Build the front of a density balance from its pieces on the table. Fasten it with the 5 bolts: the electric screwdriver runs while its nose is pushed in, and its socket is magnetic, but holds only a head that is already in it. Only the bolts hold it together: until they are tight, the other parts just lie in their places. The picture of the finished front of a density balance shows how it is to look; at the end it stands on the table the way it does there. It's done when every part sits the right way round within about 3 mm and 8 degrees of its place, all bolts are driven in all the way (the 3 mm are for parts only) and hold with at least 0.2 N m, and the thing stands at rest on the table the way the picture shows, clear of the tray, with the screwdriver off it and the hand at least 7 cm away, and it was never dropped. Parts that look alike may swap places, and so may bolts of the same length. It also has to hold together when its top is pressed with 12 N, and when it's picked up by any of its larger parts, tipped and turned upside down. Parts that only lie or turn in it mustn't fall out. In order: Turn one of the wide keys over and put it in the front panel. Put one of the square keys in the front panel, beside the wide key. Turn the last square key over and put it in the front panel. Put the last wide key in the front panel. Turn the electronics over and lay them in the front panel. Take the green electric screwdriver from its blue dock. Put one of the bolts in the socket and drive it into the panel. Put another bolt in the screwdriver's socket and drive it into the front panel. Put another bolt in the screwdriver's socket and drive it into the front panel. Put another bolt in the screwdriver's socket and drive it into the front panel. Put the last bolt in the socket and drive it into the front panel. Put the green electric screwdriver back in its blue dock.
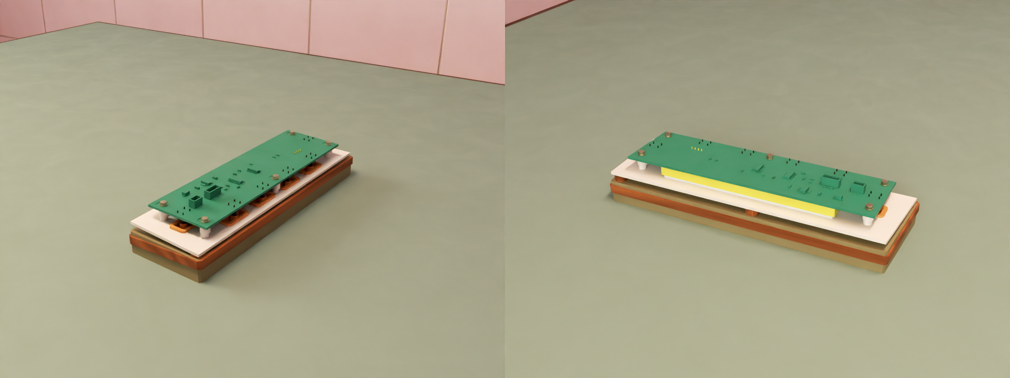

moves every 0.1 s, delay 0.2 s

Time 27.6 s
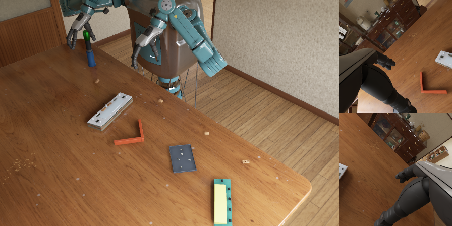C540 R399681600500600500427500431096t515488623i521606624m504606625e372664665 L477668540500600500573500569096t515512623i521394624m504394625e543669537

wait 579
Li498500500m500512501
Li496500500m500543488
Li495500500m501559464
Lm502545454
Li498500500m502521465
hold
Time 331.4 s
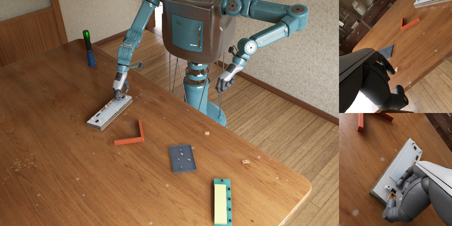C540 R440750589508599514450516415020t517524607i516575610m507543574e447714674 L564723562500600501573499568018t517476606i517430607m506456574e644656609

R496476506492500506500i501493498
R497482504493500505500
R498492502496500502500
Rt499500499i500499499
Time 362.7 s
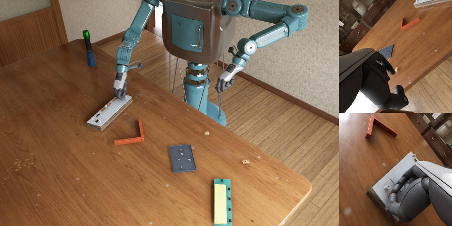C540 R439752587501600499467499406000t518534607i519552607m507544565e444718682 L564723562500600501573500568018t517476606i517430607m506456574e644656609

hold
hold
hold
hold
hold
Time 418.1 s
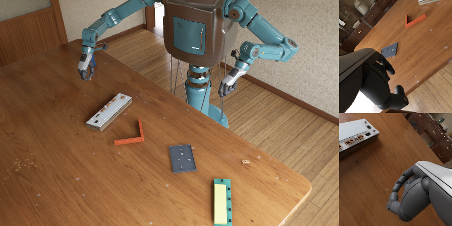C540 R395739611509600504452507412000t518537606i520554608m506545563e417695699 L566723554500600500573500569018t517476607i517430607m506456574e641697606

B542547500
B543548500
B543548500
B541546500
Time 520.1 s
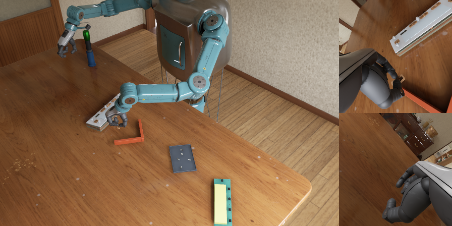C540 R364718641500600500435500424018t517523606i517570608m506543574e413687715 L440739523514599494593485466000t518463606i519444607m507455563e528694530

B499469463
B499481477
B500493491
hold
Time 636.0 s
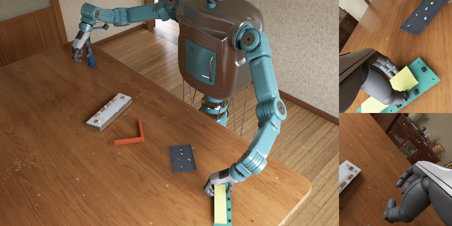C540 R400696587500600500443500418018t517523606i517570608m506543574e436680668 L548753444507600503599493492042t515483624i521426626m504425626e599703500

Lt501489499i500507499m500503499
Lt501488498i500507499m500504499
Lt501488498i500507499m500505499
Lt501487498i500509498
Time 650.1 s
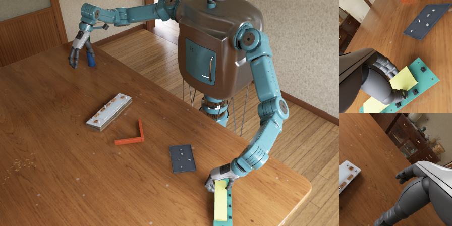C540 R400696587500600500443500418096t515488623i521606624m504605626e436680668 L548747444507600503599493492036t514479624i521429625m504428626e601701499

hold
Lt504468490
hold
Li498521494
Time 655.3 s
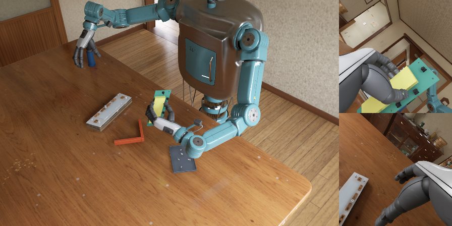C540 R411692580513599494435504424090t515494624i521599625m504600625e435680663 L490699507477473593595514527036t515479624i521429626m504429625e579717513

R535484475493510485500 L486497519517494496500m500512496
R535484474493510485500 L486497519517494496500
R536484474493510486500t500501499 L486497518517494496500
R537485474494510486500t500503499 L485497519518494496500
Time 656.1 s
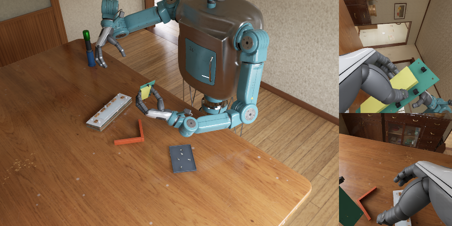C540 R443678557547581466421523444080t515498624i521593625m504593625e435683643 L476695522458436564589485544035t515479624i520429626m503429625e582730533

R527506480497505493500 L496499507506498499500
R522515483498502496500
R519519485
R517520486
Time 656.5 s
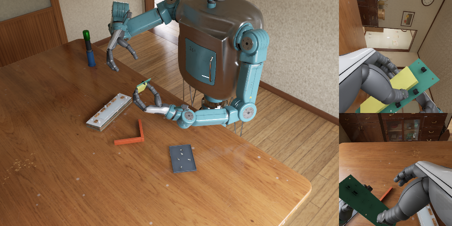C540 R457678548554572457419531450078t515500624i521594625m504593625e438685634 L473694526453429553586476545035t515479624i520429625m503429625e582733540

R514518488
R511515491
R506508495
L500499500
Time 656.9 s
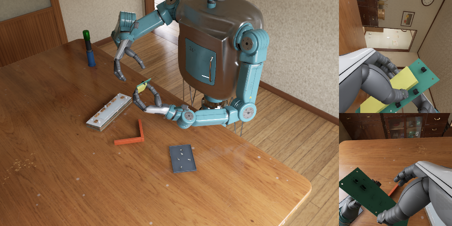C540 R463686543555572457419531449078t515500624i521594625m504593625e441691630 L473694526453429553586476545035t515479624i520429625m503429625e582733540

R500500500500501500500
Lt503467489
hold
hold
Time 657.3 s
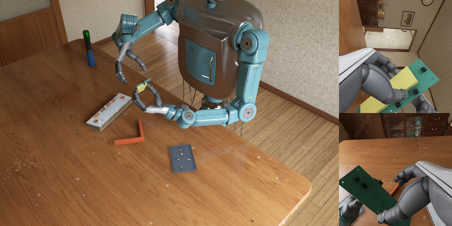C540 R464687542554572456419531450078t515500624i521594625m504593625e442692629 L473694526453429553586477545035t515479624i520429625m503429625e582733540

hold
hold
hold
hold
Lm501511497
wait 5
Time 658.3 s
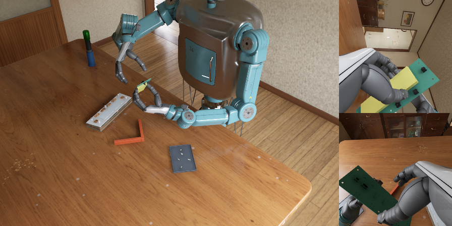C540 R464687542554572456419531450078t515500624i521594625m504593625e442692629 L473694526453429553586477545035t515479624i521429626m504429625e582733540

hold
hold
Lt503467489
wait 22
Rt500501500i500499500m500499500
R503505498498500500500t500503500i500498500
R508513496496501499500t500508501i500495501m500497501e504511506
R510517494495502499500t500512500i500492500m500495500
R510516492496502499500t500499500i500501500m500499500
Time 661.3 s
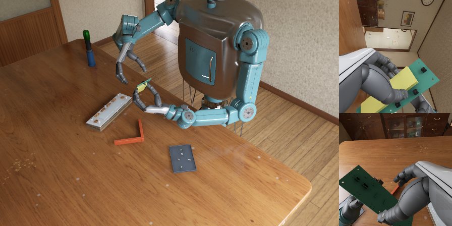C540 R465688541554571455419530450076t515502624i521592625m504593625e442693630 L473694526453429553586477545035t515479624i521429626m504428625e582732540

R508513492497501500500i500502500 L500500500501500500500
R506509493i500504500
R505507495
R504505495t500499500
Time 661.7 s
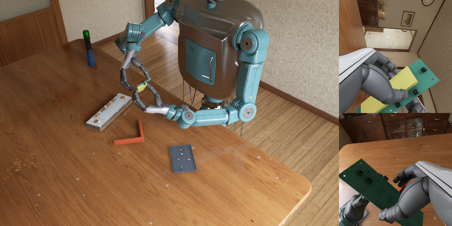C540 R469694538554568450418528450072t515504625i521591626m504591625e445698631 L473694526453429552586476545035t515479624i521429626m504428625e582732540

R503504497
hold
Lm501511497
hold
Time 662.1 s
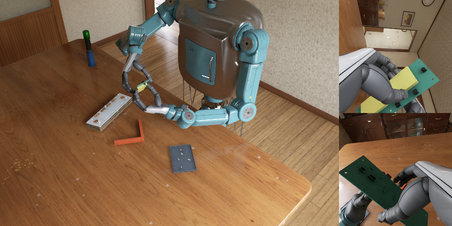C540 R471696536554568450418528450074t515502625i521591626m504591625e446700630 L473694526453429552586476545035t515479624i521429626m504428625e582733540

hold
hold
hold
hold
hold
hold
Lt504467489
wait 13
Lt505467489
hold
hold
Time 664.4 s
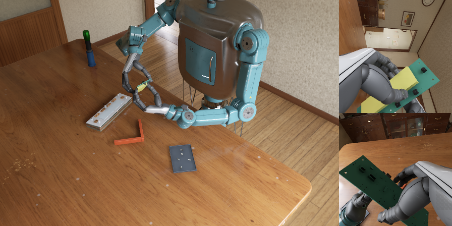C540 R471696536554568450418528450074t515502625i521591626m504591625e446700630 L473694526453429552586476545035t514479624i521429626m504428625e582733540

hold
hold
Lm500510497
Lt503467489
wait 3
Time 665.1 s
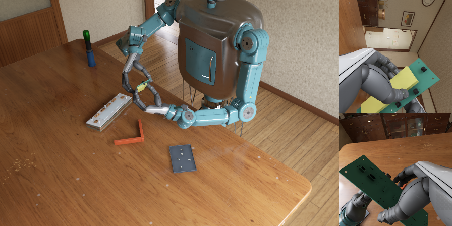C540 R471696536554568450418528450074t515502625i521591626m504591625e446700630 L473694526453429552586476545035t515479624i521429626m504428625e582733540

hold
hold
hold
hold
hold
hold
hold
hold
hold
hold
hold
hold
hold
hold
hold
hold
hold
hold
hold
hold
hold
hold
hold
Lt503467489
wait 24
Lm500510498
hold
hold
hold
hold
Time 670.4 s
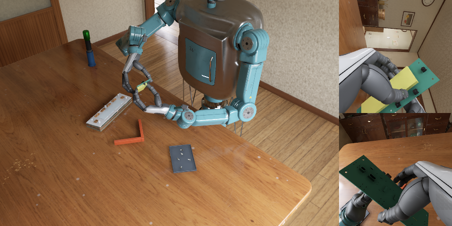C540 R471696536554568450418528450074t515502625i521591626m504591625e446700630 L473694526453429552586476545035t515479624i521429626m504428625e582733540

R501501499
R501502499
R501502498
R500501499
hold
R500500500
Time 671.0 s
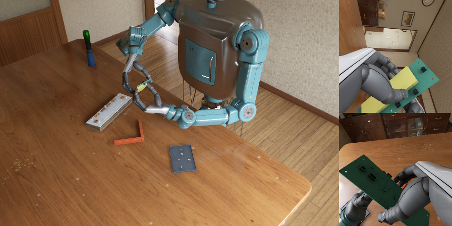C540 R471697536554568450418528450074t515502625i521591626m504591625e446700630 L473694526453429552586476545035t515479624i520429626m504428625e582733540

Lt503467489
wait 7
Rt500504500i500497500m500495500
hold
Rt500504500i500497500m500495500
Rt500504500i500496500m500495500
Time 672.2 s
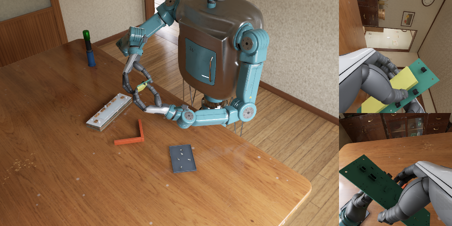C540 R471697536554568450418528450074t515502625i521591626m504591625e446700629 L473694526453429552586476545035t515479624i520429626m504428626e582733540

Rt500504500m500495500
Rt500504500i500496500m500495500
Rt500504500i500496500m500495500
Rt500499500i500496500m500500501
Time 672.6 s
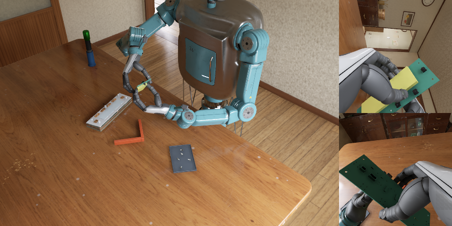C540 R471697536554568450418528450062t515507625i521586626m504583625e446700629 L473694526453429552586476545035t515479624i520429626m504428626e582733540

Ri500496500m500501500
Ri500496500
Rt500504500i500499500m500498499
R500500500t500508500i500496500m500496500
Rt500510500m500496500
Ri500494499 Lm501510497
Rm500496499
hold
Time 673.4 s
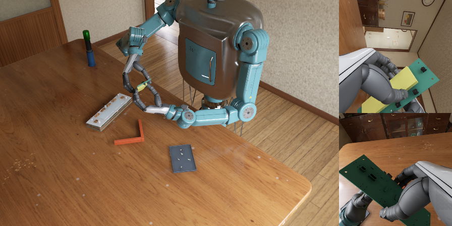C540 R471697536554568450418528450057t515509625i521581626m504581626e446700629 L473694526453429552586476545035t515479624i520429626m504428626e583733540

hold
Lt502479495i500514497m500506499
Lt500496500i500502500m500501500
Lt500501500i500499500m500499500
Lt500501500i500499500m500498500
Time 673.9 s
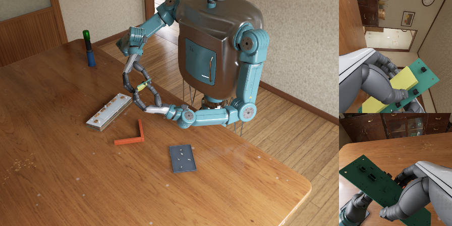C540 R471697536554568450418528450056t515509625i521581625m504581625e446700629 L473694526453429552586476545036t515479624i521428626m504428626e583733540

Lt500501500i500498500m500498500
Lt500502500i500498500m500498500
Lt501506499i500493499m500494499
Lt501508499i500491499m500492499
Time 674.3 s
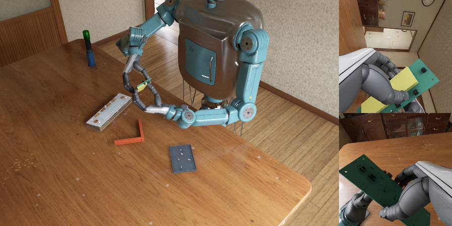C540 R471697536554568450418528450056t515509625i521581625m504581625e446700629 L473694526453429552586476545041t514482625i521426626m504426626e582733540

Rt501509499 Lt501506500i500493500m500493500
Li500497500
Lt500500501
Lt500499500
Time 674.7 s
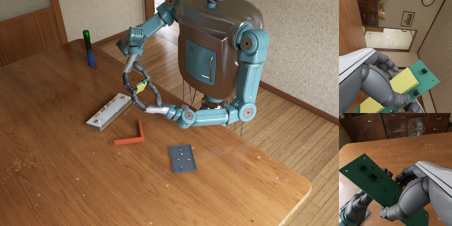C540 R471697536554568450418528450056t515509625i521581625m504581625e446700629 L473694526453429552586476545057t515489624i521417625m504418625e582733540

Rt501508500
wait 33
Rm500496499
hold
hold
hold
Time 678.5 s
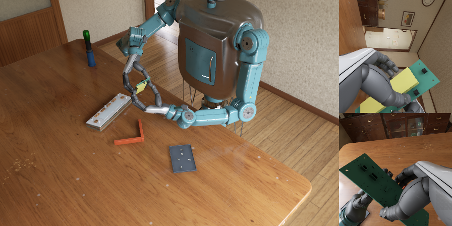C540 R471697536554568450418528450056t515509624i521581625m504580625e446700629 L473694526453429552586476545056t515489624i521418625m504417626e582733540

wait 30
R499500500 L500501499
R496502502499496502500 L503505496
R493504505498491504500 L506509493499500500500
R490506507497487506500 L509514491
R488508507497485507500 L511516488
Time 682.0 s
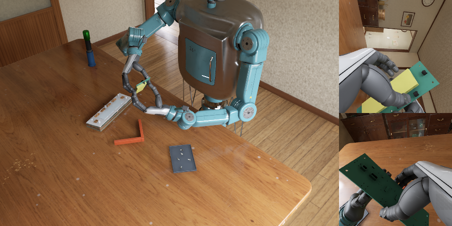C540 R470698536554568451420526446056t515509624i521581625m504580625e446700630 L474695524453429552586476545056t515489624i521418625m504417626e583733540

R487509507496484508500 L513516486498500499500
R488509508496483508500 L516514486494501498500
R487510509496483508500 L521511485487502495500
R486511509496483508500 L526507483480503492500
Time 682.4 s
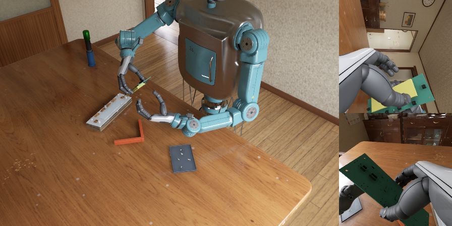C540 R465702540557572460432514428056t515509624i521581625m504580625e444700638 L479702519452431554586477546056t515489624i521418625m504417626e585733540

R486511509497483508500 L530503483475504490500
R487510509497483508500 L531501483472504489500
R487510508496483508500 L531499483471504489500
R488510508496483508500 L531498483471505489500
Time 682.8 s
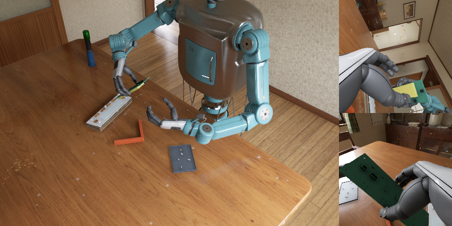C540 R459706544557577471451503413056t515509624i521580625m504580625e443699645 L490705513448457574585480548056t515489624i521418625m504417626e597728528

R489509508496483508500 L531500484471505489500e530464467
R488508508496483508500 L532501484471505489500
R487509509497483509500 L531502484471505489500
R486511509497483509500 L528502485472505489500
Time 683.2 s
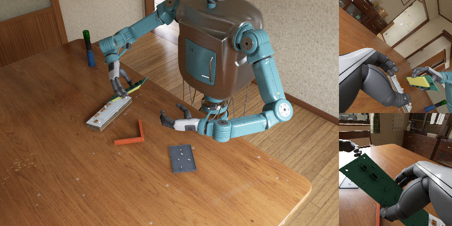C540 R454711547554582480475493403056t515509624i521580625m504580625e442699648 L504707507450502586585486550056t515489624i521418625m504417626e611714513

R487512509496483508500 L525503486471504489500
R487511509496483508500 L523504487471504489500
R488509508497483508500 L522505486471505488500
R489508507497483508500 L522506484471505488500
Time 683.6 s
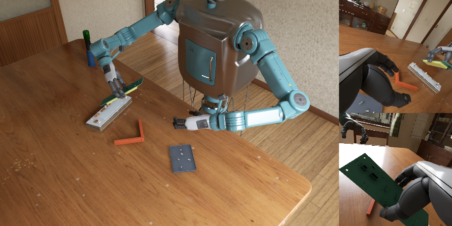C540 R448716552548587488501486401056t515509624i521580625m504580625e442698647 L516710501459546579587493549056t515489624i521418625m504417626e621698505

R490509507496483508500 L523507484472505489500
R490509508496483509500 L524508485472504489500
R489508509497484509500t500508499 L524509485471504489500
R489509509497484508500 L525510484471504488500
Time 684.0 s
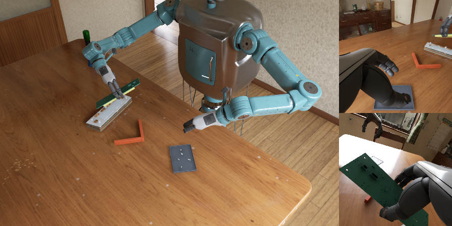C540 R443720555540592494528482406056t515509624i521580625m504580625e441697644 L527715493475580554589497545056t515489624i521418625m504417626e628684502

R488510509496483508500 L525511482473503488500
R487510510496483508500t500508500 L524512482475501489500e503432500
R486511510497483508500e497491492 L523511484480498492500
R487511510497483508500 L520508486486496495500
